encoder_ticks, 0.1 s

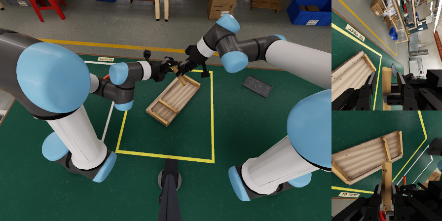R joints 19 5 114 124 59 162, 447 -9 204, -10 52 -85, -60 65 47, 18. L joints 17 11 141 211 62 59, 469 40 209, 59 -66 -46, 9 -51 86, 46. Camera -96 7 845, 47 5 -88, 11 -99 0
2269,2105,3341,3461,2717,3896,18,2238,2178,3649,4446,2753,2717,46

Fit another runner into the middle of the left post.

2269,2104,3341,3461,2717,3896,10,2223,2136,3670,4417,2741,2706,46
